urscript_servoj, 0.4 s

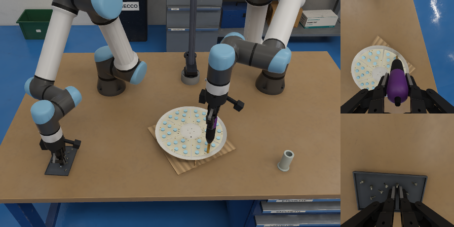R joints -31 19 120 139 90 59, 551 -560 28, 0 0 -100, 100 -1 0, 6. L joints 26 17 86 103 90 94, 544 32 244, 0 0 -100, 93 -37 0, 35. Camera 1305 -138 1034, -71 2 -70, 2 100 0
servoj([-0.5419, 0.3287, 2.1017, 2.4306, 1.5688, 1.0385]) # right
rq_move(237) # right
servoj([0.4564, 0.2933, 1.4968, 1.7898, 1.5673, 1.6491]) # left
rq_move(151) # left

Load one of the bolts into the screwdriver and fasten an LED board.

rq_move(231) # right
servoj([0.4561, 0.2941, 1.5095, 1.8064, 1.5663, 1.6402]) # left
rq_move(180) # left
